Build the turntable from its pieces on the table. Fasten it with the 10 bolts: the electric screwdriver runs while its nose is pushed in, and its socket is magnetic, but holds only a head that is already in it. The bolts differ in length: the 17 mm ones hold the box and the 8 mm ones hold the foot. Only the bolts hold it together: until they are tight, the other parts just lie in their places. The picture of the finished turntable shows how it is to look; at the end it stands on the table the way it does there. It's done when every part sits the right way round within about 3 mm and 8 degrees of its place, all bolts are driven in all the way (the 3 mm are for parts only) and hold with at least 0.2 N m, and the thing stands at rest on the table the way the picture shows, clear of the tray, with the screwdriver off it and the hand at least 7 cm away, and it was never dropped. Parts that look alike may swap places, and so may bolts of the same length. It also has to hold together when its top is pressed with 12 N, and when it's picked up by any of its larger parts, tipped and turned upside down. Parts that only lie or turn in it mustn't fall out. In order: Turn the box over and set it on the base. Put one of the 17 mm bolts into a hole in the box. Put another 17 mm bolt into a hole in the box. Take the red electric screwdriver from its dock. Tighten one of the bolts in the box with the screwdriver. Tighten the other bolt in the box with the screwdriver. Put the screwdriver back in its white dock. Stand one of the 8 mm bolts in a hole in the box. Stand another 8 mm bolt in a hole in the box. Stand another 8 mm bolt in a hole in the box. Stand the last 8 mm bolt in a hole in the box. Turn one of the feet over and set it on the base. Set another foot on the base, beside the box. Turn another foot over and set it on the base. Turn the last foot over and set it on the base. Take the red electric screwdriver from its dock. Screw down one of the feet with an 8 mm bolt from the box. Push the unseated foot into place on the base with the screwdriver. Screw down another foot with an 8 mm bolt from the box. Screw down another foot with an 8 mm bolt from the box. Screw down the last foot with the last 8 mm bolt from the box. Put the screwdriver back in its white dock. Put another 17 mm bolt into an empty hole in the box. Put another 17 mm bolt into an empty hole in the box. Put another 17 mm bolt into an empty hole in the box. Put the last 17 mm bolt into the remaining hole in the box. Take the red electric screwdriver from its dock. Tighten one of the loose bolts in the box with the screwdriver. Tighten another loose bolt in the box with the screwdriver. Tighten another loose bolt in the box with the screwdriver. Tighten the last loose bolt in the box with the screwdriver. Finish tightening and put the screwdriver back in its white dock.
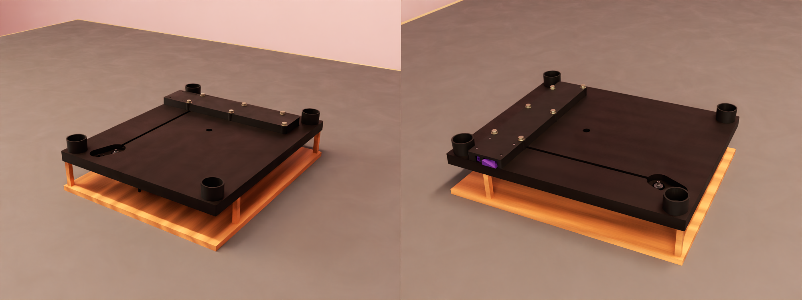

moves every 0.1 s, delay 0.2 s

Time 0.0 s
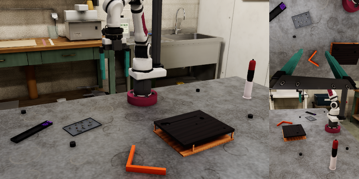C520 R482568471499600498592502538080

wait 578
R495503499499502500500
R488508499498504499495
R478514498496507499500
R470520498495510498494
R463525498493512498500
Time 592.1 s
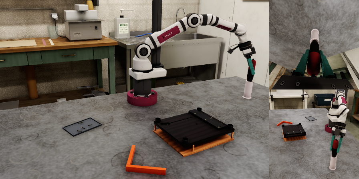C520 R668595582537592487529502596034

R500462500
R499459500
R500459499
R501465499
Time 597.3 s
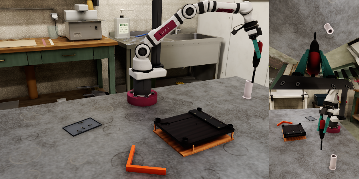C520 R660568556535592482544501590034

R475503457499509501500
R474502458499509501500
R472502460500510501500
R470503461500510501500
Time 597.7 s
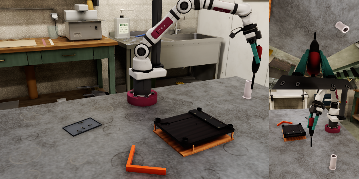C520 R650570536533592477555501584034

R468504461499509501500
R466503462499509501500
R465503464500510500500
R464503466500510500500
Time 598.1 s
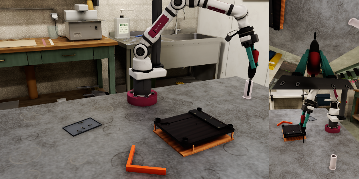C520 R637571519529592473566501575034

R462503468500510501500
R461503470499510501500
R460503471499510501500
R458503472500510501500
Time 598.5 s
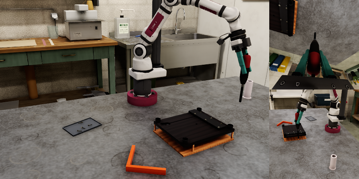C520 R621573503525592469576501565034

R457504474500510501500
R456504476500511501500
R456503479500511501500
R461504483500509501500
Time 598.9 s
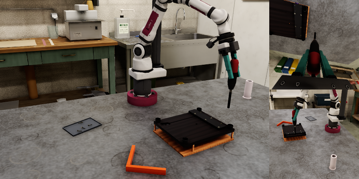C520 R603575491520592466585501553034

R471506488500507501500
R482506492500505501500
R492505496
R497503499
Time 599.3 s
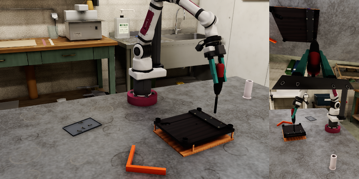C520 R586578483516592464591501541034

hold
hold
hold
hold
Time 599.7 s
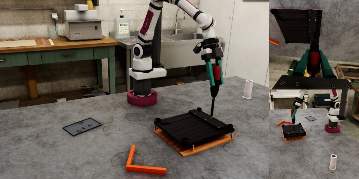C520 R584579482514592463592501539034

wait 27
R500501500
R501505500500500501500
R501507500
hold
hold
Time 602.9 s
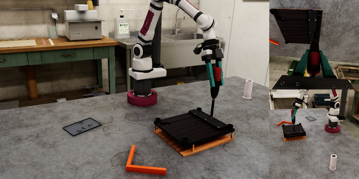C520 R584581482513592463592502539034

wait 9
R500500501
hold
R500501500
R500501500
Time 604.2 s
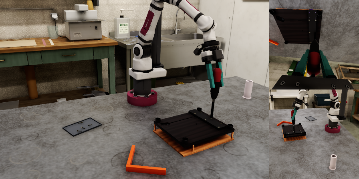C520 R584582482513592463592502539034

R499502500
R500501500
R500501500
R500502500
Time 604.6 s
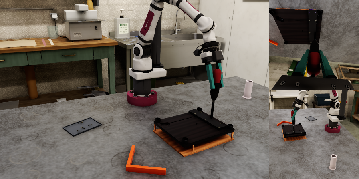C520 R584583482514592463592502539034

hold
R500503500
hold
hold
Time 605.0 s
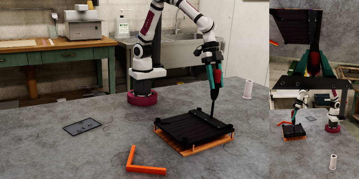C520 R584583482513592463592502539034

hold
hold
hold
hold
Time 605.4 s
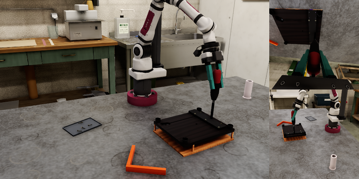C520 R584583482513592463592502539034

hold
hold
hold
hold
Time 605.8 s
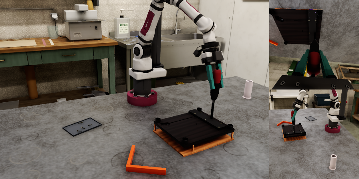C520 R584583482513592463592502539034

hold
hold
hold
hold
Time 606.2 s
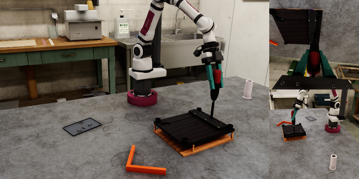C520 R584583482513592463592502539034

hold
hold
R500500500
R500497500
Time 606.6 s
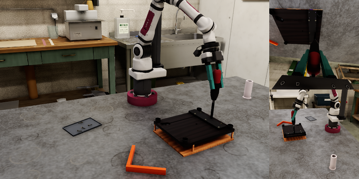C520 R584583482513592463592502539034

R499495501
R499489500
R500484500
R500483500
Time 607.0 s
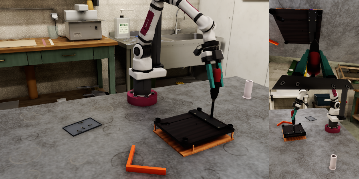C520 R584581482514592463592502539034

R500486500
R500491500
hold
hold
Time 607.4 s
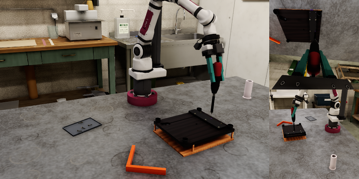C520 R584575482513592464592502539034

hold
hold
hold
hold
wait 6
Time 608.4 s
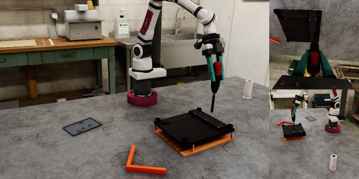C520 R584575482513592463592502539034

hold
hold
hold
hold
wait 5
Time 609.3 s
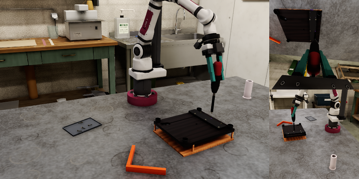C520 R584575482513592463592502539034

hold
hold
hold
hold
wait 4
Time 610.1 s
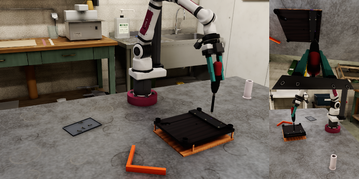C520 R584575482513592463592502539034

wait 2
R501499499
R504499495
R509500489
R515500482
R519500476
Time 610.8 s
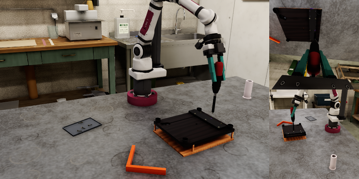C520 R585575481513592464592502539034

R522502472499500499500
R521503474
R517504480
R511504487
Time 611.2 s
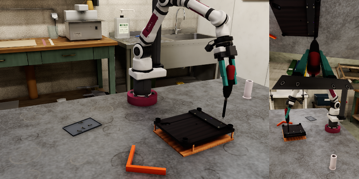C520 R594576470513592464592502539034

R505503494
R502502498
hold
hold
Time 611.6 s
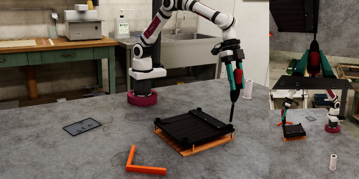C520 R598578465514592463592502539034

hold
hold
hold
hold
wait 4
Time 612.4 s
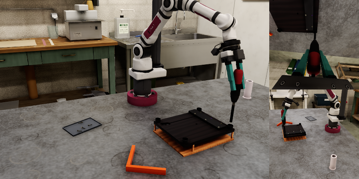C520 R598578465514592463592502539034

hold
hold
hold
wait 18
R500502500
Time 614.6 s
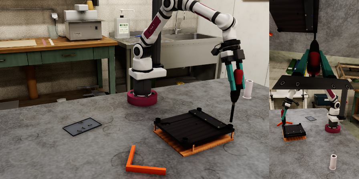C520 R598578465514592463592502539034

R500508500
R500512500
R500509500
hold
hold
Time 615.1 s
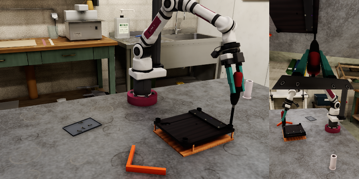C520 R598582465514592463592502539034

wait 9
R500499499
hold
hold
hold
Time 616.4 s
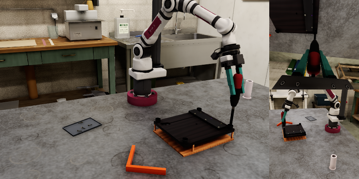C520 R598583465514592463592502539034

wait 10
R500500500
R500501501
R500502501
hold
R500502500
hold
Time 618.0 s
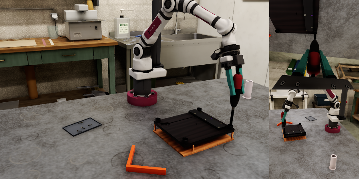C520 R598583465514592463592502539034

R499503501
hold
R499503501
R500504501
R500505500
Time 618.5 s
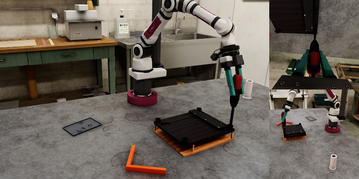C520 R598583465514592463592502539034

hold
R499505500
hold
R500505500
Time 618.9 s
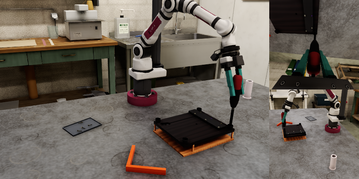C520 R598584465514592463592502539034

hold
R500504500
hold
hold
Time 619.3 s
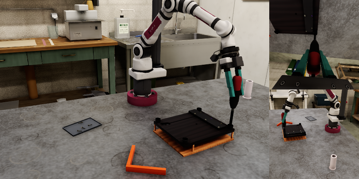C520 R598585465514592463592502539034

hold
hold
hold
hold
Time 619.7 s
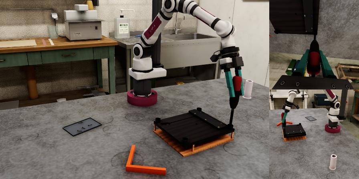C520 R598585465514592463592502539034

R500503500
hold
R500503500
hold
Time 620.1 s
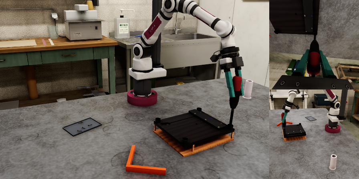C520 R598585465514592463592502539034

R500503500
hold
R500503500
hold
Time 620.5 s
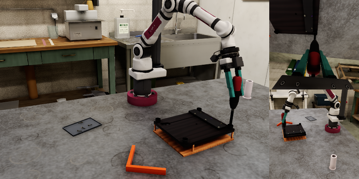C520 R598585465514592463592502539034

R500504500
hold
hold
hold
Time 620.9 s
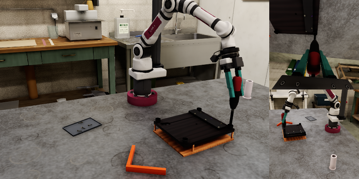C520 R598585465514592463592502539034

hold
hold
R500503500
hold
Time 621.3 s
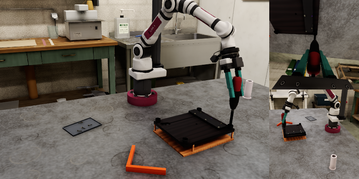C520 R598585465514592463592502539034

hold
R500503500
hold
hold
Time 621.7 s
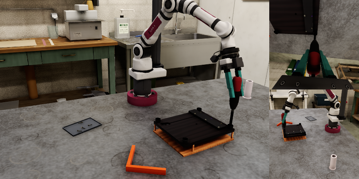C520 R598586465514592463592502539034

R500503500
R500503500
hold
R500504500
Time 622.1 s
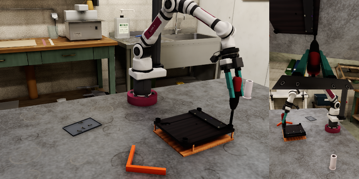C520 R598586465514592463592502540034

hold
hold
hold
hold
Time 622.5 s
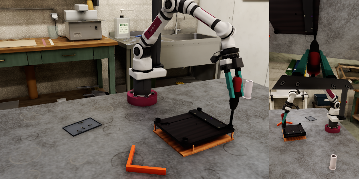C520 R598586465514592463592502539034

hold
hold
hold
hold
hold
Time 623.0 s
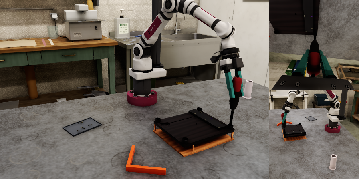C520 R598586465514592463592502539034

hold
hold
hold
hold
hold
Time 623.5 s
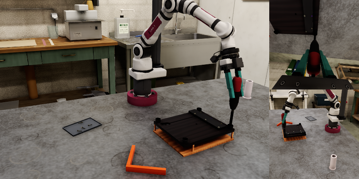C520 R598586465514592463592502539034

hold
hold
hold
hold
hold
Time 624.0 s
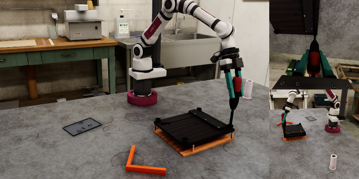C520 R598586465514592463592502539034

hold
hold
hold
hold
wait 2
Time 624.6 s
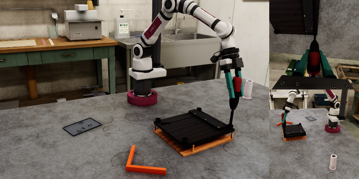C520 R598586465514592463592502539034

hold
R500502500500499500500
R500501500
R500500500500498500500
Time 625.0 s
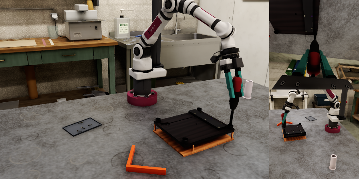C520 R598586465514592463592502539034

R500499500500497500500
R500498500
R500497500500499500500
R500495500
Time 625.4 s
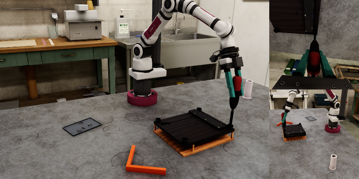C520 R598585465515592463591502542034

R500492500
R500488500
R500487500
R501489500
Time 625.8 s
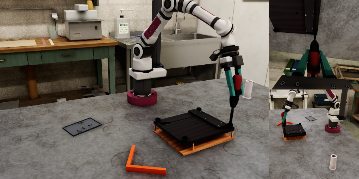C520 R598583465515592464590502543034

R501492500
hold
R500498500
hold
